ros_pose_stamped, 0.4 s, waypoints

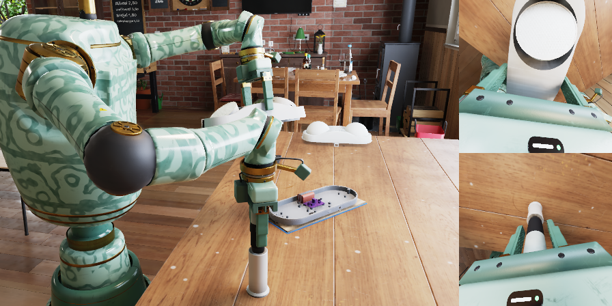R 439 -279 138, 0 0 -100, 14 -99 0, 46. L 471 63 319, 10 -25 -96, 39 -88 27, 103. Base. Camera 374 -967 542, 2 95 -32, 100 -2 -2
right_pose: {position: {x: 0.4388, y: -0.2789, z: 0.1379}, orientation: {x: 0.997, y: 0.072, z: 0.000, w: 0.002}}
right_gripper: {position: 0.0461}
left_pose: {position: {x: 0.4708, y: 0.0631, z: 0.3187}, orientation: {x: 0.969, y: 0.205, z: 0.026, w: 0.134}}
left_gripper: {position: 0.1029}
base: {forward: 0.0000, left: 0.0000, turn_left: 0.000}

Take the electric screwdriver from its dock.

right_pose: {position: {x: 0.4386, y: -0.2789, z: 0.1336}, orientation: {x: 0.997, y: 0.072, z: 0.001, w: 0.002}}
left_pose: {position: {x: 0.4706, y: 0.0633, z: 0.3196}, orientation: {x: 0.969, y: 0.206, z: 0.025, w: 0.135}}
left_gripper: {position: 0.0932}
